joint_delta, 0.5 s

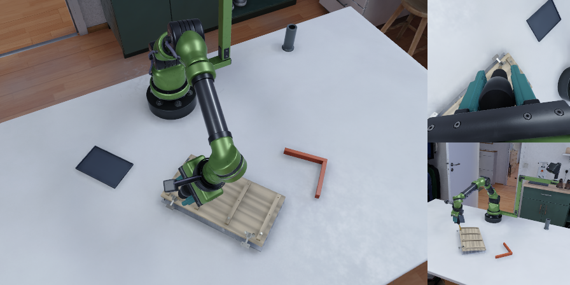R joints 3 40 -7 67 -55 114 -144, 439 -137 181, -38 -32 -87, -90 -8 42, 39. Camera 854 -260 967, -53 26 -81, 45 90 0

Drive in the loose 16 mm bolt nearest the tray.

R500478505520512479519461
